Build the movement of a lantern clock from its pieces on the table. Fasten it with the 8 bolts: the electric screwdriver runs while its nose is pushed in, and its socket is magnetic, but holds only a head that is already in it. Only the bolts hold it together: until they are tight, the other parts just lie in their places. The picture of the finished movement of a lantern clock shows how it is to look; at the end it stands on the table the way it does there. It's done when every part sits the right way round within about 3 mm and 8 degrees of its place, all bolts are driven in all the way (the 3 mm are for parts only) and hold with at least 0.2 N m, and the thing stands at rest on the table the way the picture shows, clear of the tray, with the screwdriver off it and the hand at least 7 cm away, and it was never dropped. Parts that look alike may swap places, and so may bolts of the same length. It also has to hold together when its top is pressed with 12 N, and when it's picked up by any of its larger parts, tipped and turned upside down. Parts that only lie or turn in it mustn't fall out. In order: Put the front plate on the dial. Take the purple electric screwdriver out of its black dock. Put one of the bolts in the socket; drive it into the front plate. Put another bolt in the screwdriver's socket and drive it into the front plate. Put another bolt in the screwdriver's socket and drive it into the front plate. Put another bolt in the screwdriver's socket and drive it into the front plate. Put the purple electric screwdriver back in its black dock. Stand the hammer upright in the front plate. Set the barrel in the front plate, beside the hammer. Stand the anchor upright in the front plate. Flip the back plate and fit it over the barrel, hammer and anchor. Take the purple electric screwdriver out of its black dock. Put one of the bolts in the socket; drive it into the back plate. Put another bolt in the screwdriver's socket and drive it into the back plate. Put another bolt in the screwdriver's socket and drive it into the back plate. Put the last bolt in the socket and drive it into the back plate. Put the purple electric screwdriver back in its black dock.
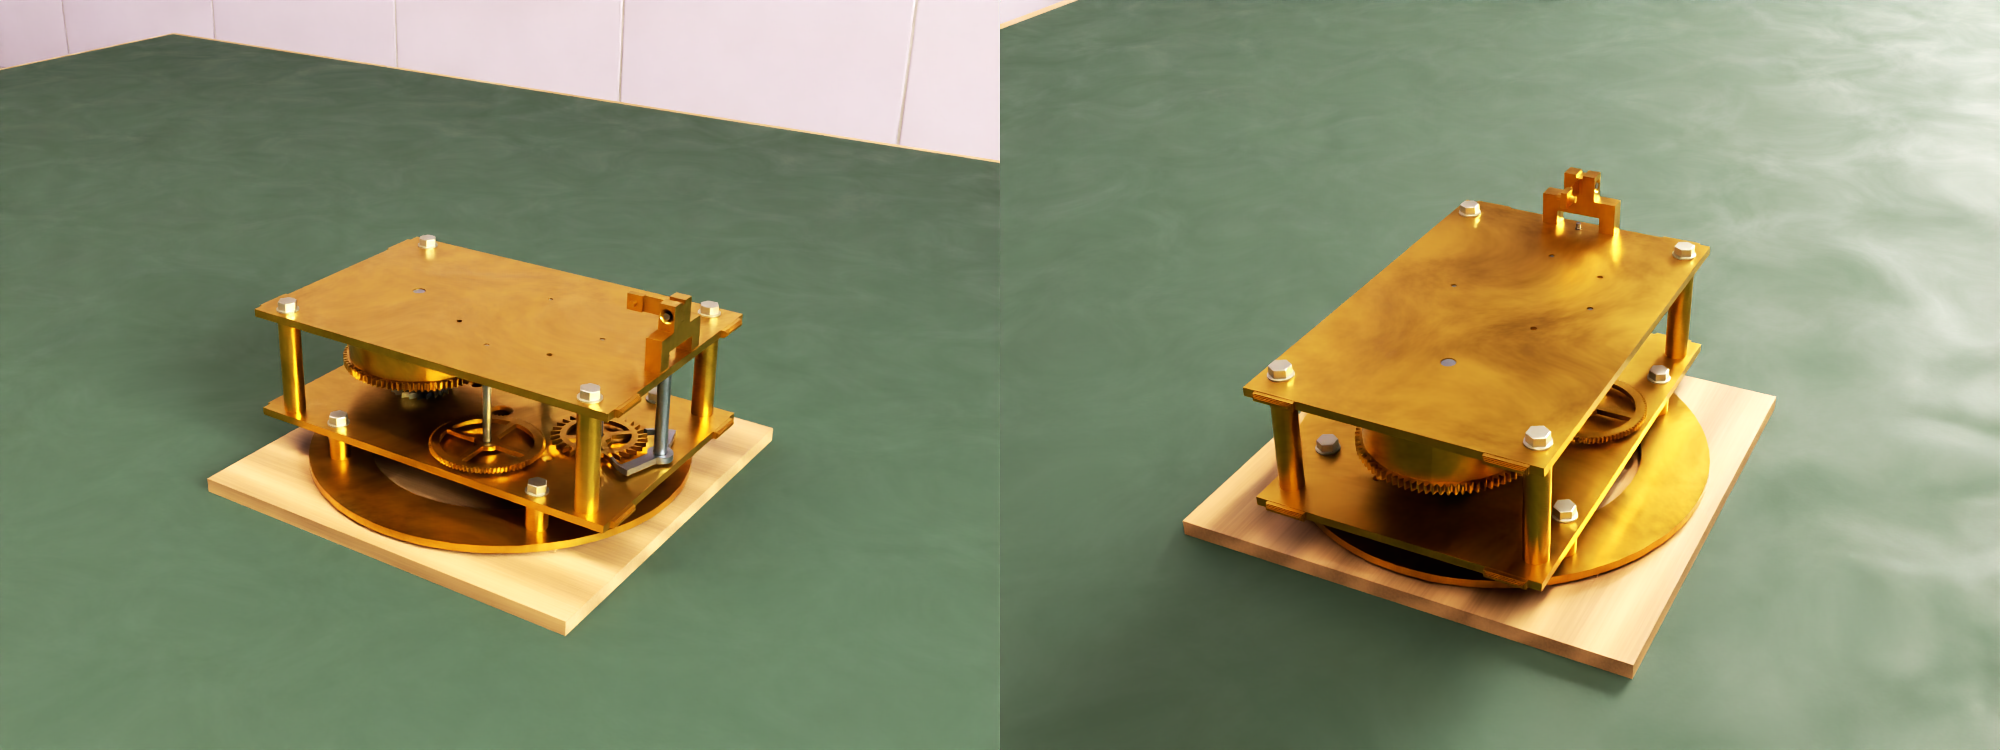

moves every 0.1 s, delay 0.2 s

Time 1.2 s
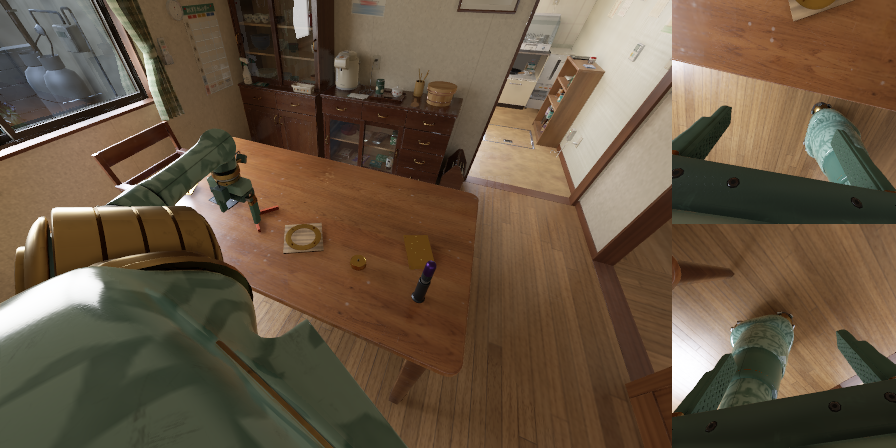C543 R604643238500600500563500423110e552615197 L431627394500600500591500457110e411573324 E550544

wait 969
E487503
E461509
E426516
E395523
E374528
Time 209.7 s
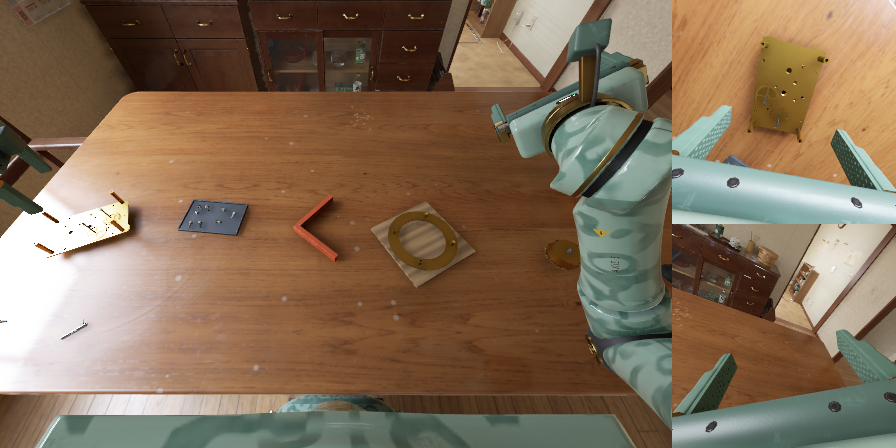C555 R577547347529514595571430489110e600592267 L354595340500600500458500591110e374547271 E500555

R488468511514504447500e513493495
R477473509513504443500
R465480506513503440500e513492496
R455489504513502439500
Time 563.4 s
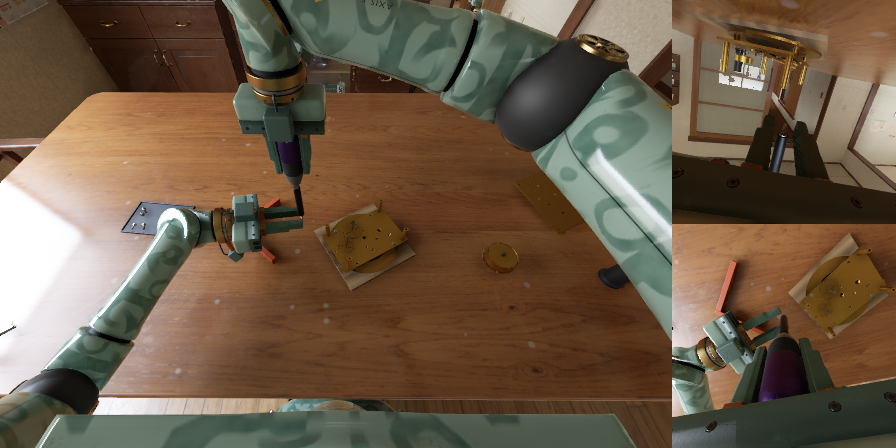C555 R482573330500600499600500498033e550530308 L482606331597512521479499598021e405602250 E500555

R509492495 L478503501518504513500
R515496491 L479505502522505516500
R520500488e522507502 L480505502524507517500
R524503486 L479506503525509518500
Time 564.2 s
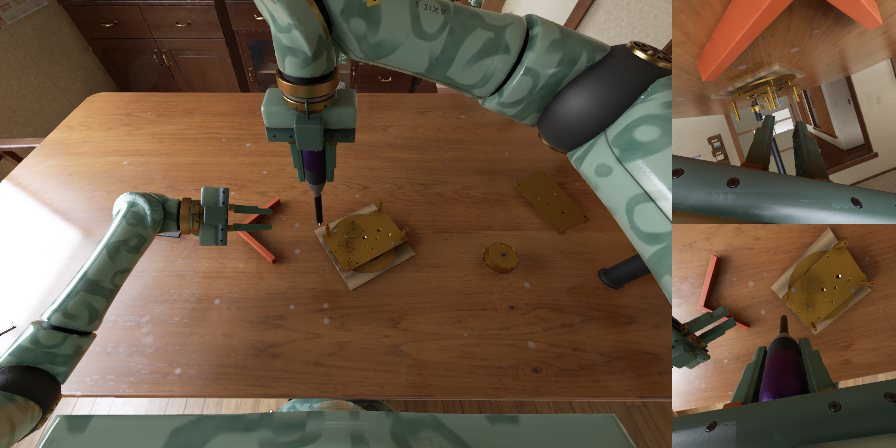C555 R495573323500600499600500498033e567533309 L464610332590538519508441581021e397596252 E500555

R528509483 L478506504524516518500
R523511485 L477506504523517518500e496494507
R517515488 L476506503522518518500
R511520492e511518496 L477506503521519518500
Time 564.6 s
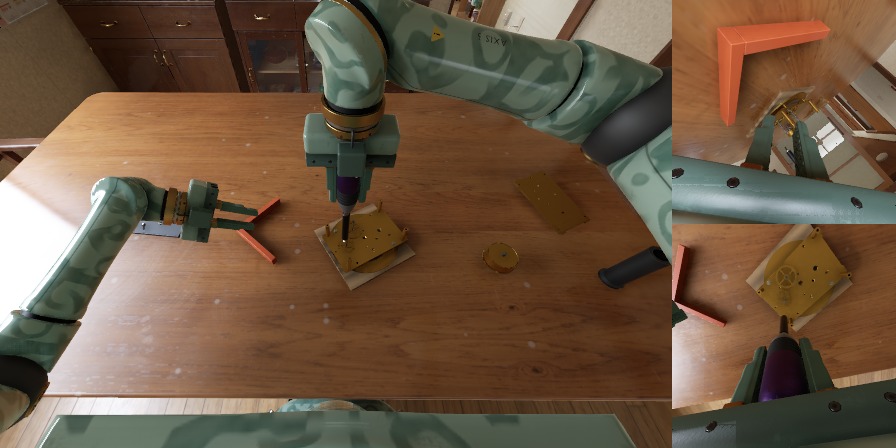C555 R506577317500600500600500498033e577536307 L456612334583553517537425554021e394594255 E500555

R506523496 L478506503520520518500
R503519498 L478506503519521517500
R501512499 L478505503517521516488
R500506499 L478505503516522516500
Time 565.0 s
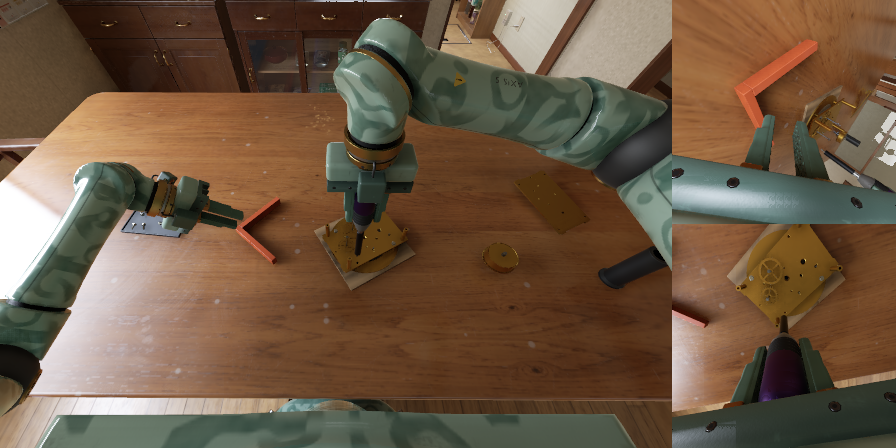C555 R511586313500600499600500498033e583544305 L445615336570570515569429510021e391590258 E500555

L478505503516524517500e499495508
L477505503515525517500
L476505503514526516500
L475505503512527516500
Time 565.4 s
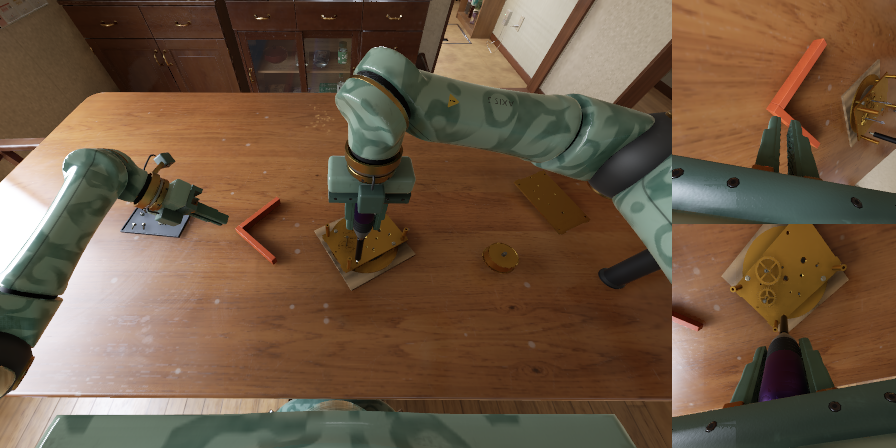C555 R511589313500600499600500498033e583545305 L436617337558580512580446474009e391588261 E500555

L475505502511528516500
L476504503510528516500e502496508
L477504503509529515500
L477504503507530515500
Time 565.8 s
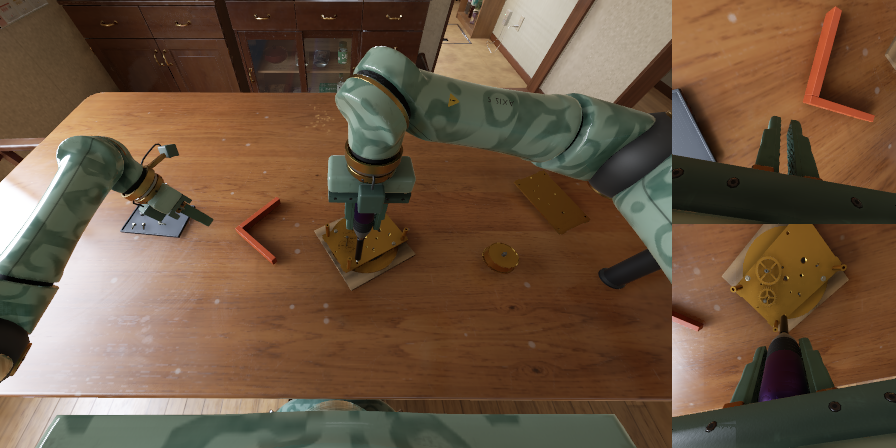C555 R511589313500600499600500498033e583545305 L425620339540591508568476431009e390585265 E500555

L476504502506530515500
L476503502505529514500
L477502502503528513500
L475503503502528513500e504499507
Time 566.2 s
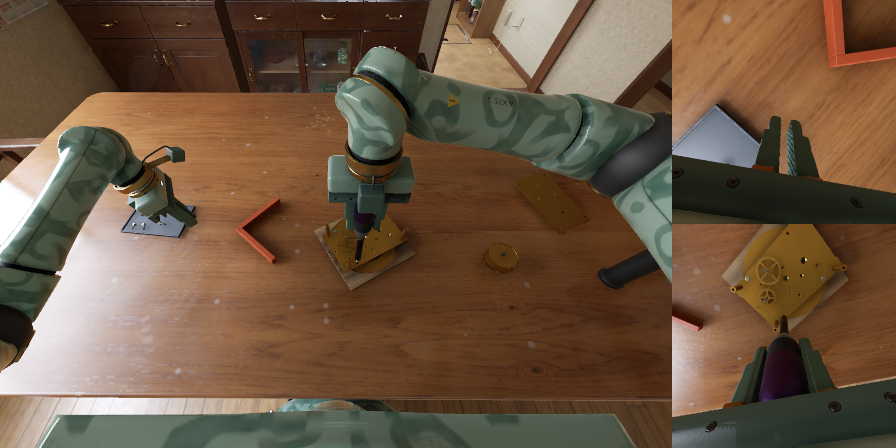C555 R511589313500600499600500498033e583545305 L416622340524597504540494409009e390583268 E500555

L472504504501528512500
L471504505500523510500
L472503505500516507500
L479502504500509504500
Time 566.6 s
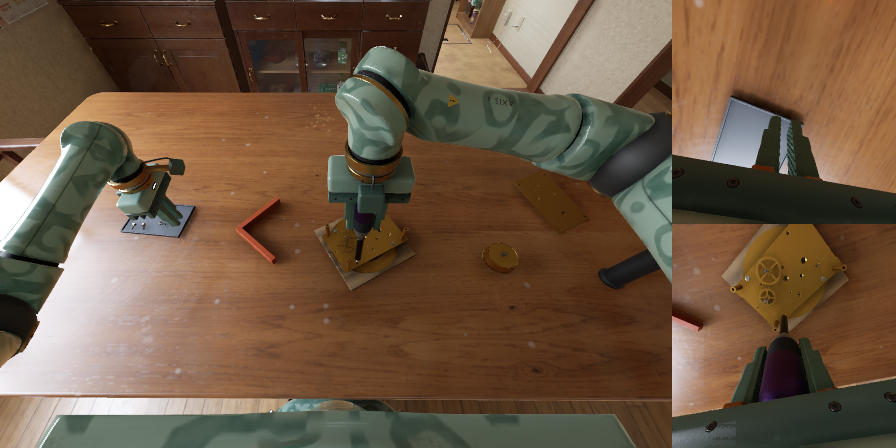C555 R511589313500600499600500498033e583545305 L405623342507600501500501400009e391582270 E500555

L486501503
L493501501
L498500500
hold
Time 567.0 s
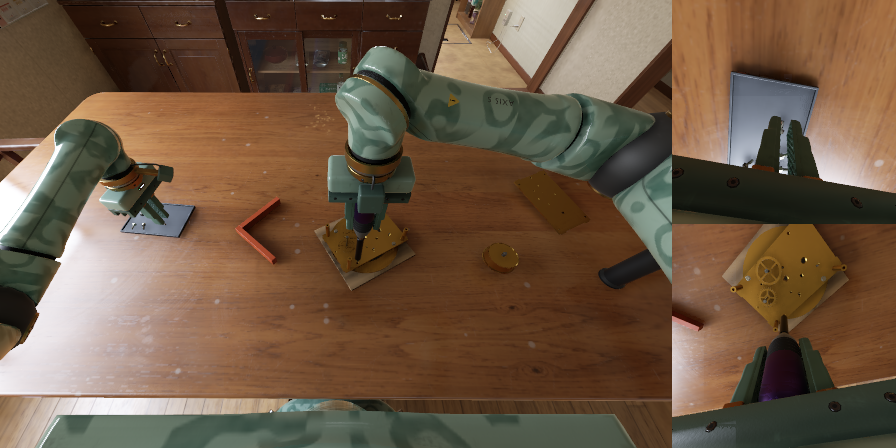C555 R511589313500600499600500498033e583545305 L396625344501600499484499401009e391581272 E500555

hold
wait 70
L500500499
L500502499
R501501500 L501505500500499500500
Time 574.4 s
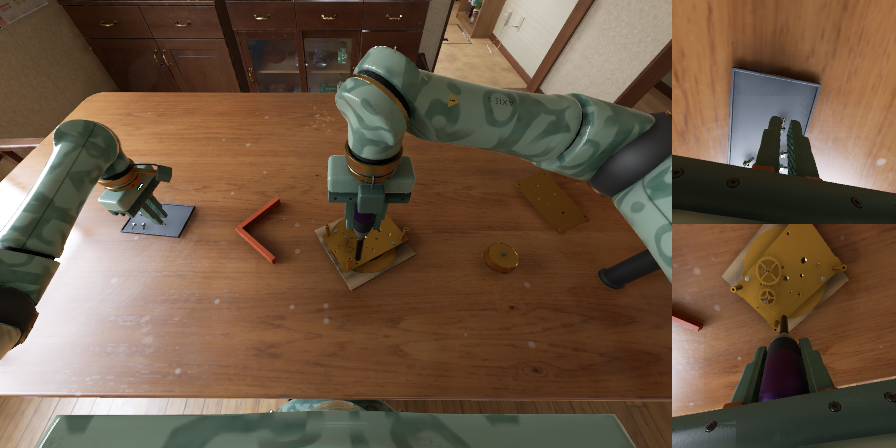C555 R511589313500600499600500498033e583545305 L395625344501600500484500401009e391581272 E500555

R501503500 L501508500500498500500
R500504500 L501510500500498501500
R500503499 L500509499
R500503498 L500507499501499500500
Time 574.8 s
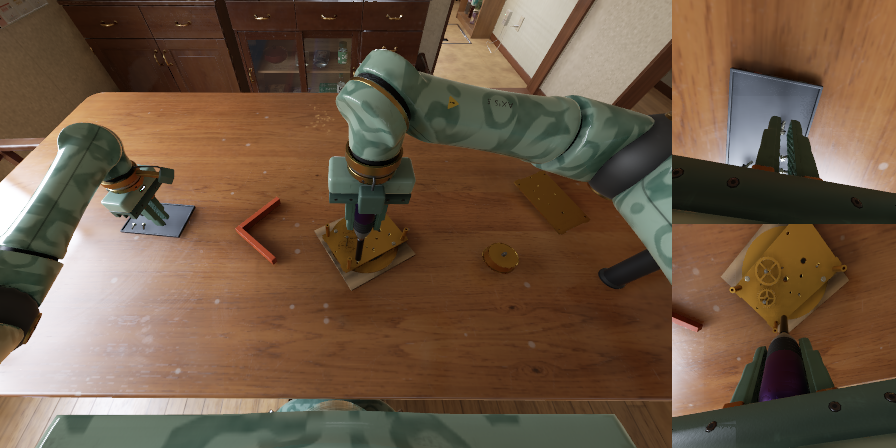C555 R511590313500600499600500498033e583546305 L396627344500600499486499401009e392582272 E500555

R500502498 L500504499
R500502499 L500502500500500500491
R500502500
R500502500 L500500500
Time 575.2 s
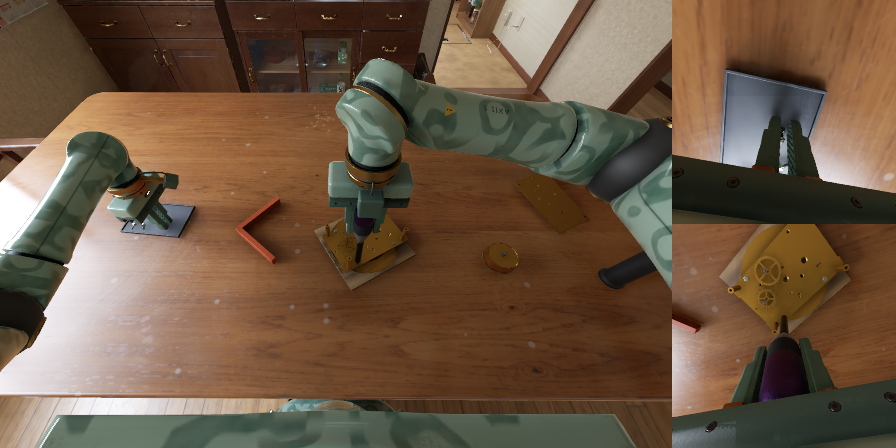C555 R511592313500600499600500498033e583547305 L396630344500600500487500401009e393583271 E500555

L500497499
L500494499
R500499499 L500490500
L500489500
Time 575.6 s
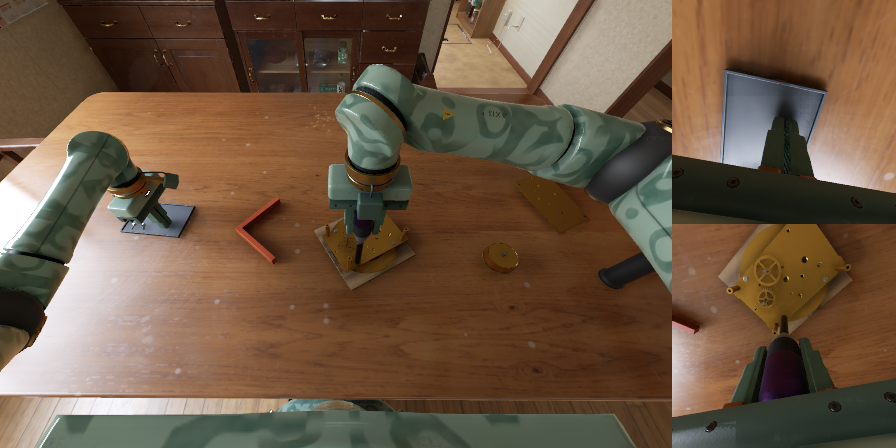C555 R511593313500600499600500498033e583547304 L396630344500600499487499401003e393582272 E500555

L500491499
L500494499
L500496499
hold
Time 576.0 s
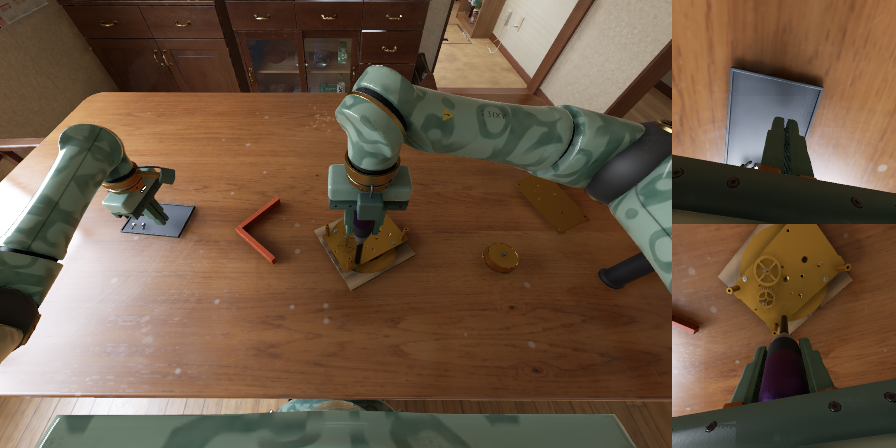C555 R511593313500600499600500498033e583548304 L396626344500600500487500401003e392581272 E500555

hold
hold
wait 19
L502499499500498499500
L505498499501494498500
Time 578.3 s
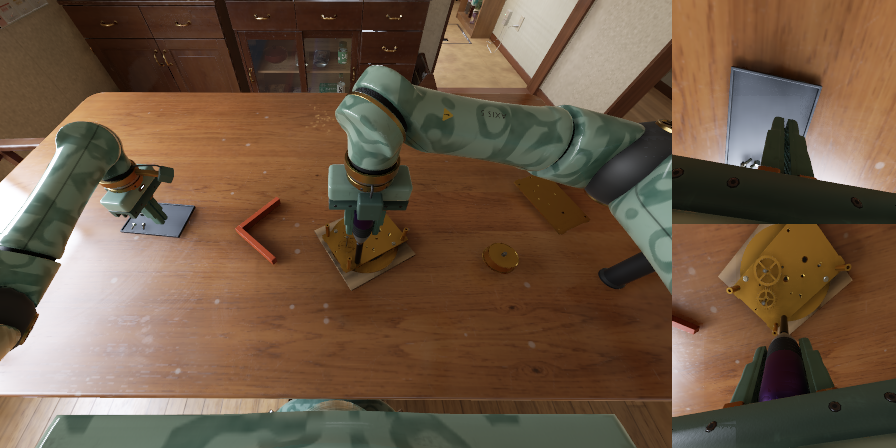C555 R511593313500600499600500498033e583548304 L396626344500600500487500401002e391581272 E500555

R500500500 L510498499501489495500e502504498
R500501500 L516497498500483492500
R500502500 L522497497499477490500
R500503500 L527496496499472488500
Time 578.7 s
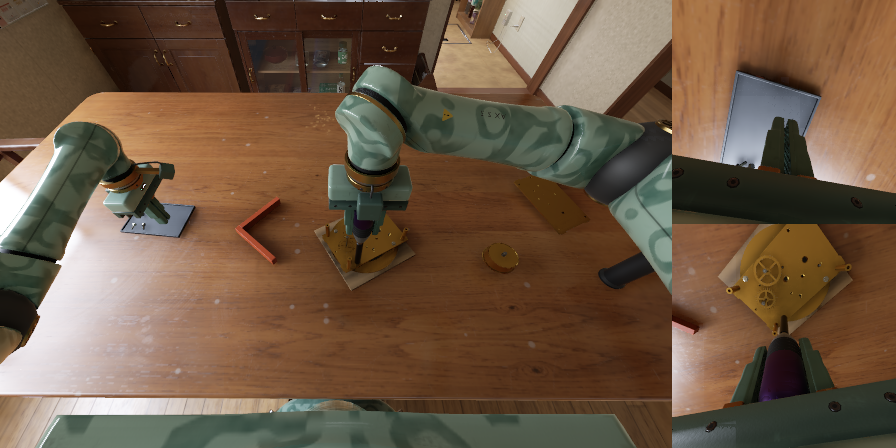C555 R511593313500600499600500498033e583548305 L400625343507600501502501400002e392582271 E500555

L529495496498470486500
R500503500 L528494496496470486500
L528494495495470486500e500505493
R500503500 L529495495493470485500
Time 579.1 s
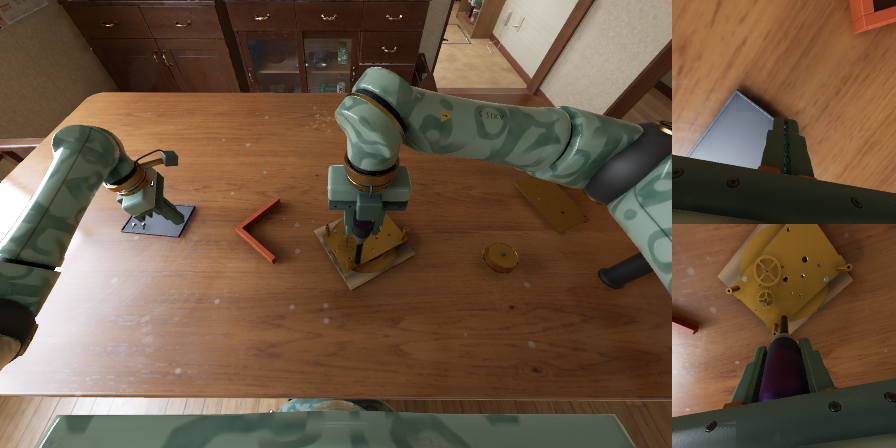C555 R511594314500600499600500498033e583548305 L410623342522598504538495408002e391583269 E500555

L530494496492470484500
R501503500 L530494497491470483500
R501503500 L529494497489471483500
L528494497488473484500e503508493
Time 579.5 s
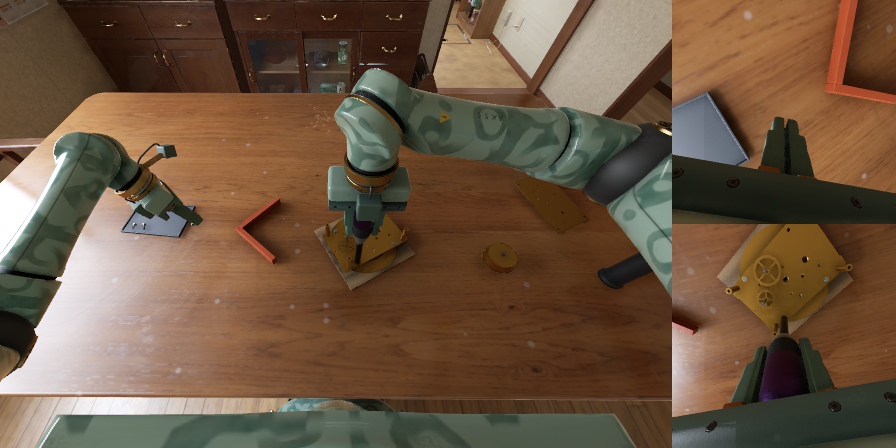C555 R511594314500600499600499498033e583548305 L422621340540592508571475434002e391585266 E500555

R500503500 L527494496487474484500
R500504500 L528494496486474483500
L528493496484475483500
R500503499 L527493496484477483500
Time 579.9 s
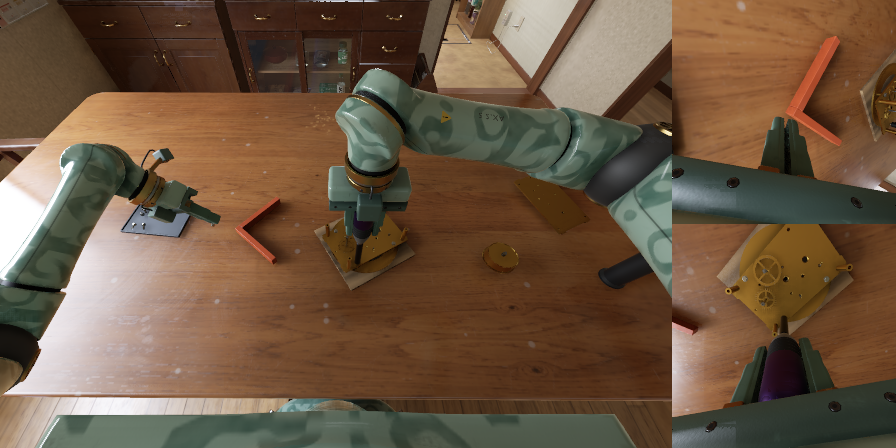C555 R511594314500600498600500498033e583548304 L433619339556582512581448473002e392588263 E500555

L527493496483478483500e507509493
R500503499 L528493497481478482500
L528493497480479482500
R500504499 L527494497480481483500
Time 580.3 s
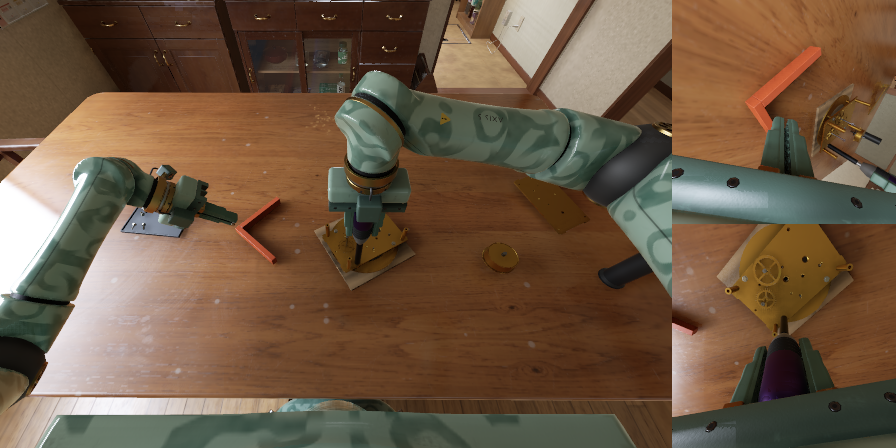C555 R511594313500600499600500498033e583548305 L445616337571569515567428515002e393591260 E500555

L527493497479482483500
R500504499 L528492497477483482500e511511494
R501504500 L528493496476483481500
R500504500 L528493495475484480500
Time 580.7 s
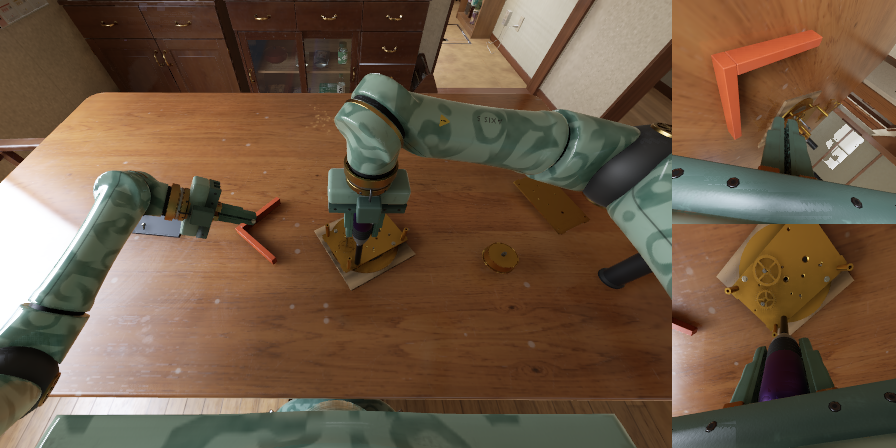C555 R511595313500600499600499498033e583548305 L457613336582555517539425554002e396594257 E500555

L527492495475486481500
R500504499 L526492496475489481500
L526492496475490481500
L527493496474491481500
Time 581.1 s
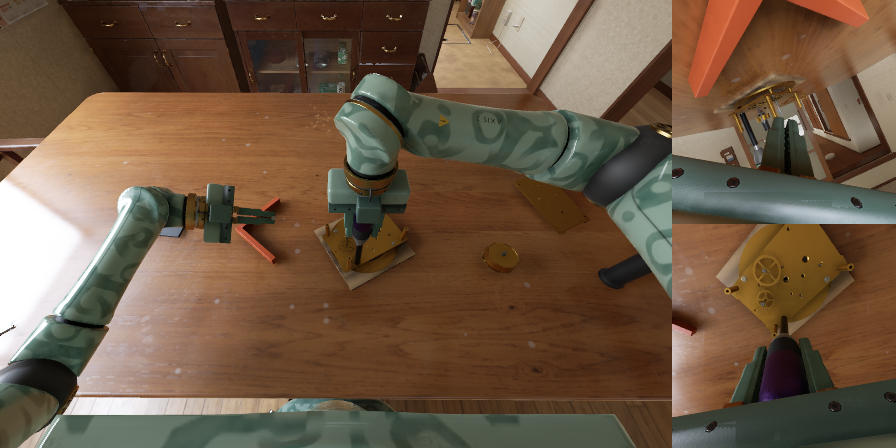C555 R511595313501600499600499498033e583549305 L470610334592535519502449586002e402599254 E500555

L526494495475492482500e516510494
L522494496477494484500
L516495497482496488500
L511497499488498492500
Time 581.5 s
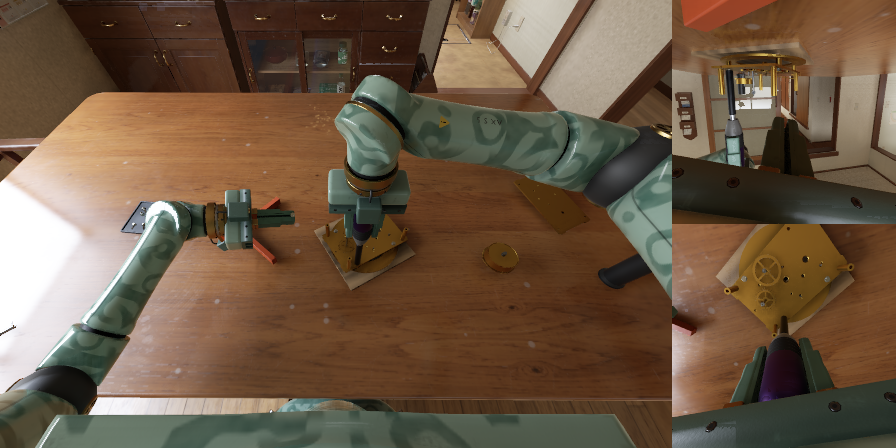C555 R511595313500600499600500499033e583549304 L481607332596517520482486597002e407603252 E500555

L507498499493499495500
hold
hold
hold
